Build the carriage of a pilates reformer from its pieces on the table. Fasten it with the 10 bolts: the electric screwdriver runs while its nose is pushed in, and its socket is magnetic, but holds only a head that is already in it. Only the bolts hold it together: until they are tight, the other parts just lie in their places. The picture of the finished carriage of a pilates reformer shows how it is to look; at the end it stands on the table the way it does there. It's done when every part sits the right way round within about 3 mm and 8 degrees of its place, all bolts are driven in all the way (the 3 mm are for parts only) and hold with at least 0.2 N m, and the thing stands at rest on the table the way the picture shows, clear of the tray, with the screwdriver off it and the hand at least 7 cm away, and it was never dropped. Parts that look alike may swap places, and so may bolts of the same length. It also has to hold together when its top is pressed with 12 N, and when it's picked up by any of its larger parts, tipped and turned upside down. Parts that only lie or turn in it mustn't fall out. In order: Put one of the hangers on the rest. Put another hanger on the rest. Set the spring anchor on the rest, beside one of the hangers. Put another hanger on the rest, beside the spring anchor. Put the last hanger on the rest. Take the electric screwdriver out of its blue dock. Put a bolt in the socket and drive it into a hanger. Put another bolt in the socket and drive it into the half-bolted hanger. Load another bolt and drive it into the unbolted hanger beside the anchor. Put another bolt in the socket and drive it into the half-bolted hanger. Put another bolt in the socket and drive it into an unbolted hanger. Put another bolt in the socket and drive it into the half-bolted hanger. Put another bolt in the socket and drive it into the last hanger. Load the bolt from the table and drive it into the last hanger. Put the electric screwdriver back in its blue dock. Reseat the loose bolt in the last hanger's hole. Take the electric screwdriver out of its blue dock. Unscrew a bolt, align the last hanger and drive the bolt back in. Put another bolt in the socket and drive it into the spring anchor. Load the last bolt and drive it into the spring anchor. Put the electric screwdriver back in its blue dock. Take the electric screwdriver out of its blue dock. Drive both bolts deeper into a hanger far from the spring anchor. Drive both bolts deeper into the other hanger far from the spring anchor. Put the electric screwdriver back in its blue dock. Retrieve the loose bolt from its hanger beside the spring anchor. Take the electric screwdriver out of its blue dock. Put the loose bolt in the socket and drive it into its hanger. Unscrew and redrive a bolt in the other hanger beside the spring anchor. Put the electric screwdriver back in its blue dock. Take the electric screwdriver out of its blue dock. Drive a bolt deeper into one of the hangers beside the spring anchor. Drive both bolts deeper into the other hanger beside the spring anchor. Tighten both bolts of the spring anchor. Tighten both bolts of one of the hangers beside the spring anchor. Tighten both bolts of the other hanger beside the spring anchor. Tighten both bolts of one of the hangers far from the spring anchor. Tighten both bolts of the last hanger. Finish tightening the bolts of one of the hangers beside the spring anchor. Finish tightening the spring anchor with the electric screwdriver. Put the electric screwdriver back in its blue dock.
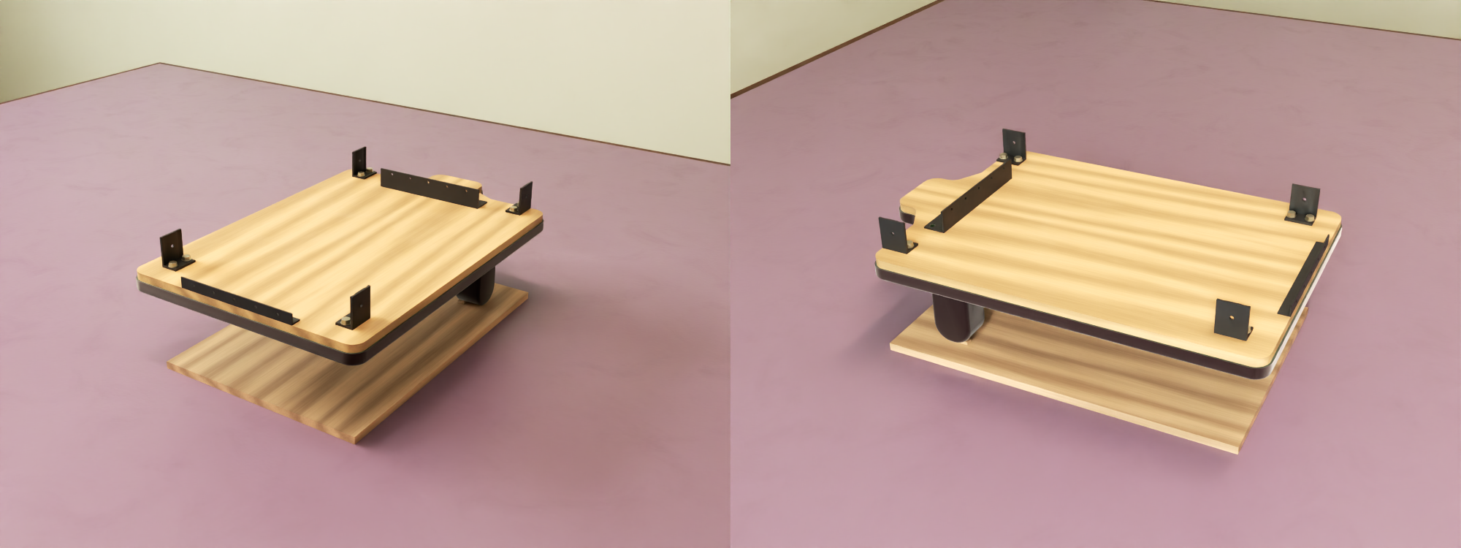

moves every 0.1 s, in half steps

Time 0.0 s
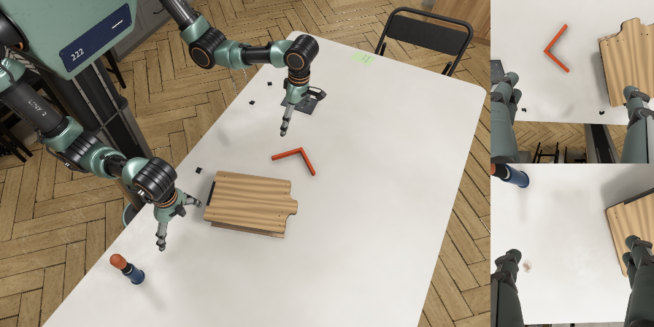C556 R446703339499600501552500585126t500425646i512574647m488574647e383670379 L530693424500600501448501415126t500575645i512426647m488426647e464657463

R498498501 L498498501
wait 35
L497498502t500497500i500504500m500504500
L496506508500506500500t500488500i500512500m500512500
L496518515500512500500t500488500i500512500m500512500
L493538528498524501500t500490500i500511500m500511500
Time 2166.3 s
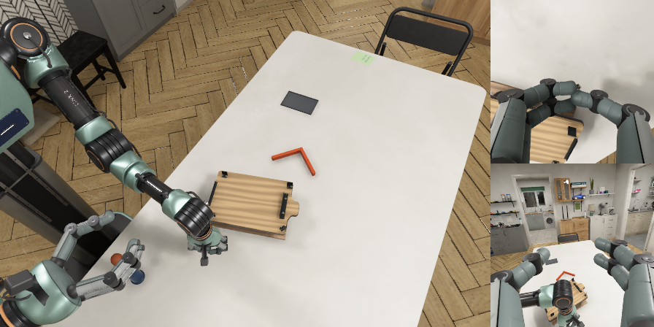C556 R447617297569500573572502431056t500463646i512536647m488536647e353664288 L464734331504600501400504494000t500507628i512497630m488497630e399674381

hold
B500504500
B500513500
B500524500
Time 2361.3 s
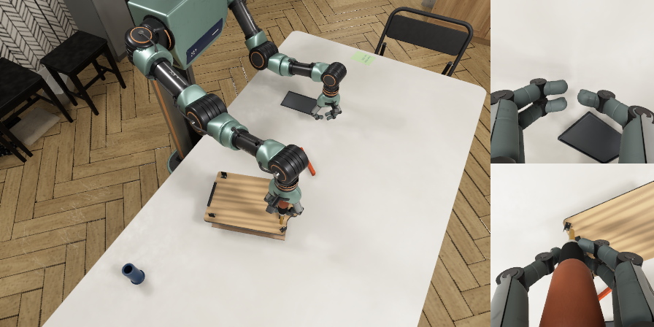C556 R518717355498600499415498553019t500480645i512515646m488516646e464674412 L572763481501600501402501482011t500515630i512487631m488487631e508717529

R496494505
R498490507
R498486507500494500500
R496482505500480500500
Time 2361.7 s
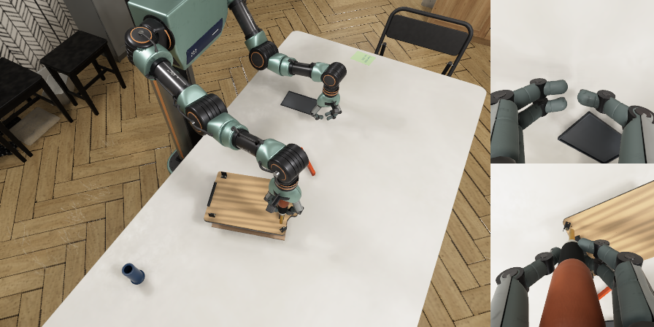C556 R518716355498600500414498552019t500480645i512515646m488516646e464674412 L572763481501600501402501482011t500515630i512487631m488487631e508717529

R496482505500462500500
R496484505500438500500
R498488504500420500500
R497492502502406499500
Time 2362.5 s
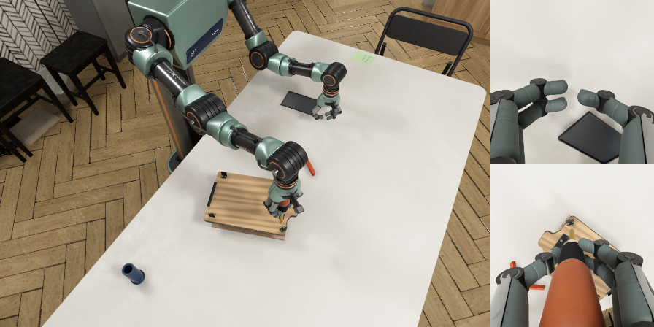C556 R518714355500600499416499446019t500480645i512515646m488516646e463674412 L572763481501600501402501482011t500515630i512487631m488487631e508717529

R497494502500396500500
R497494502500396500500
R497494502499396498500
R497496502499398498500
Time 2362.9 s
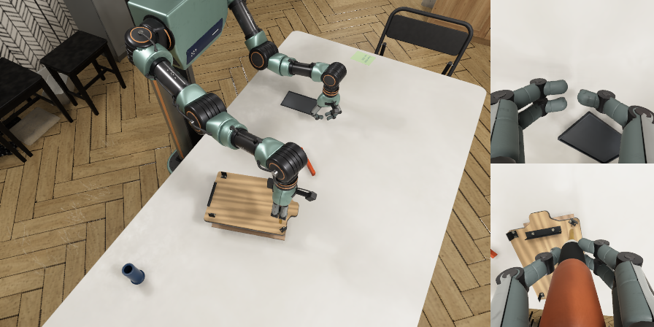C556 R518714355501600499474499403019t500480645i512515646m488516646e463673411 L572763481501600501402501482011t500515630i512487631m488487631e508717529

R498496501499396498500
R500494503500398500500
R498494504499398498500
R498494504497396500500
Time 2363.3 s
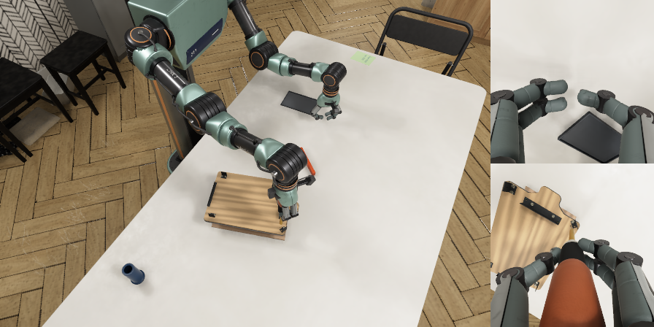C556 R518714354502600500545499411019t500480645i512515646m488516646e463672411 L572763481501600501402501482011t500515630i512487631m488487631e508717529

R495498504497394500500
R497496502497396500500
R495496504497398500500
R497496502497402500500
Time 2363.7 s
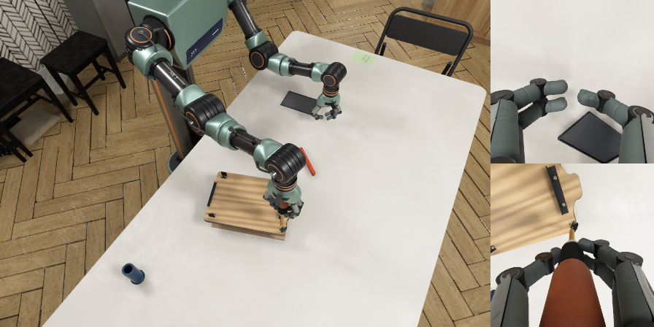C556 R518714354502600500593498464019t500480645i512515646m488516646e463673411 L572763481501600501402501482011t500515630i512487631m488487631e508717529

R496498505498410501500
R496498505500428500500
R496500505500448500500
R497500502499470498500
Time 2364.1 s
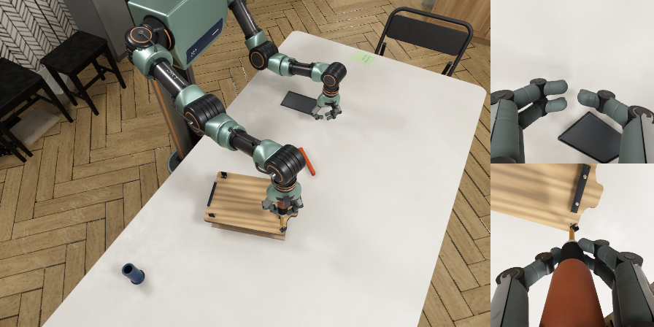C556 R517715354502600501599498516019t500480645i512515646m488516646e463673411 L572763481501600501402501482011t500515630i512487631m488487631e508717529

R498500504497486500500
R496498505
hold
hold
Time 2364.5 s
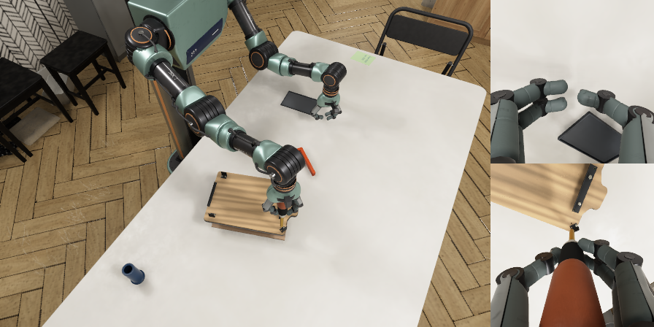C556 R517715354502600500597498522019t500480645i512515646m488516646e462675411 L572763481501600501402501482011t500515630i512487631m488487631e508717529

hold
hold
hold
hold
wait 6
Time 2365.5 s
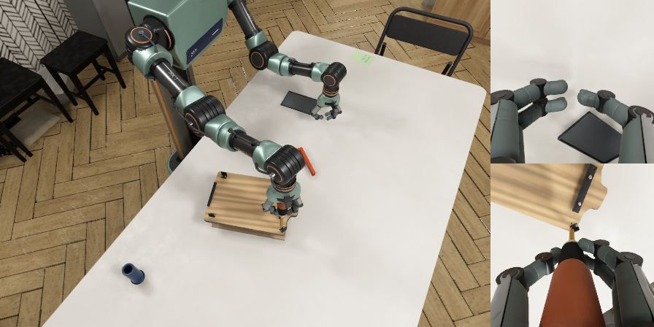C556 R517715354502600500598498522019t500480645i512515646m488516646e462675411 L572763481501600501402501482011t500515630i512487631m488487631e508717529

hold
hold
hold
hold
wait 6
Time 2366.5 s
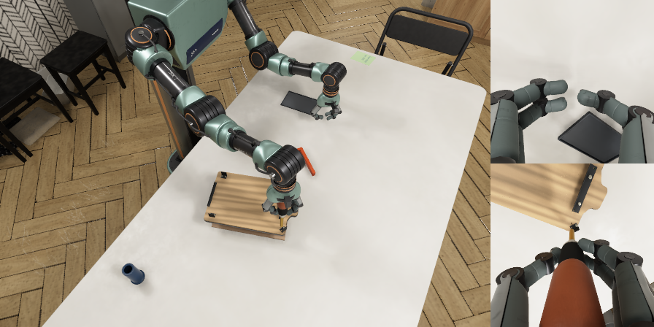C556 R517715354502600500598498522019t500480645i512515646m488516646e462675411 L572763481501600501402501482011t500515630i512487631m488487631e508717529

hold
hold
hold
hold
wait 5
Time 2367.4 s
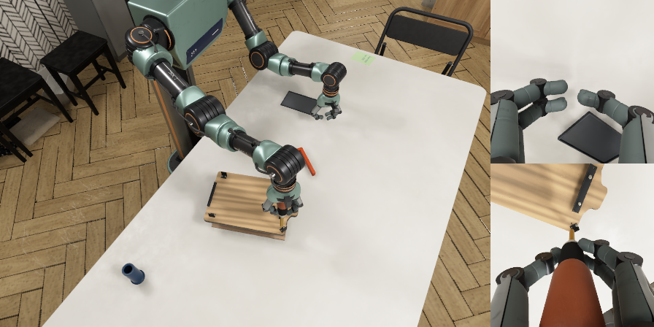C556 R517715354502600500598498522019t500480645i512515646m488516646e462675411 L572763481501600501402501482011t500515630i512487631m488487631e508717529

Rm500473486
hold
hold
hold
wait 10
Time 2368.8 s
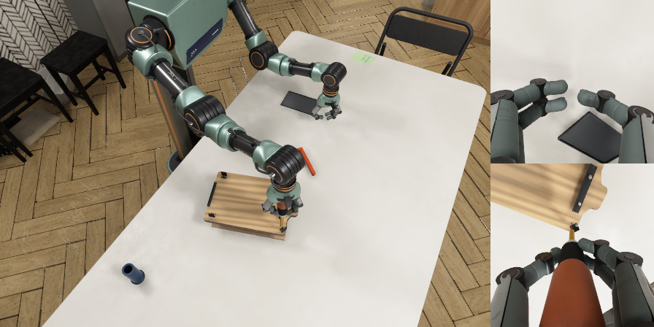C556 R517715354502600500598498522019t500480645i512515646m488516646e462675411 L572763481501600501402501482011t500515630i512487631m488487631e508717529

hold
hold
hold
hold
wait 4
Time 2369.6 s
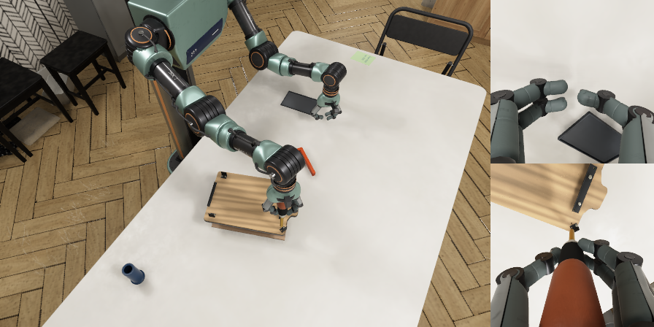C556 R517715354502600500598498522019t500480645i512515646m488516646e462675411 L572763481501600501402501482011t500515630i512487631m488487631e508717529

hold
hold
hold
hold
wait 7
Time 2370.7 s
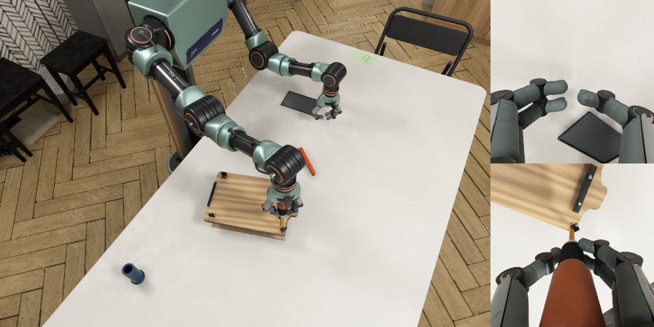C556 R517715354502600500598498522019t500480645i512515646m488516646e462675411 L572763481501600501402501482011t500515630i512487631m488487631e508717529

hold
hold
hold
hold
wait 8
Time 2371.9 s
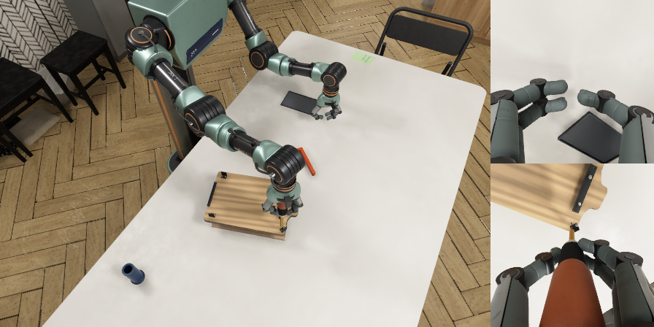C556 R517715354502600500598498522019t500480645i512515646m488516646e462675411 L572763481501600501402501482011t500515630i512487631m488487631e508717529

hold
hold
hold
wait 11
R498500504
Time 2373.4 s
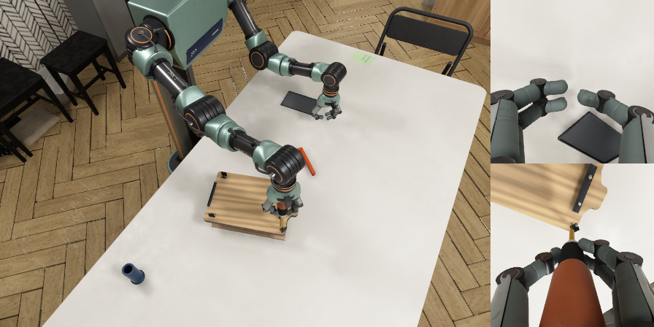C556 R517715354502600500598498522019t500480645i512515646m488516646e462675411 L572763481501600501402501482011t500515630i512487631m488487631e508717529

R495506504
R495512504
R496514505
R498512507
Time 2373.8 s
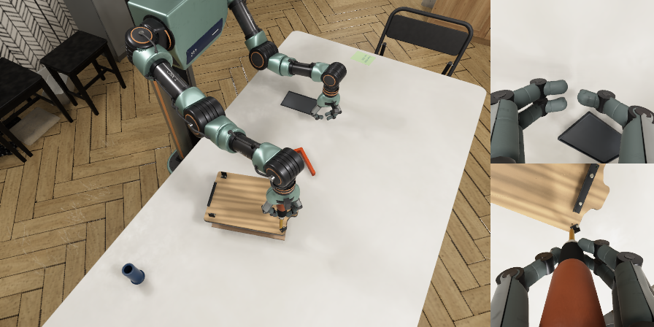C556 R517718354502600500598498522019t500480645i512515646m488516646e462676411 L572763481501600501402501482011t500515630i512487631m488487631e508717529

R498510507
hold
hold
R498494504
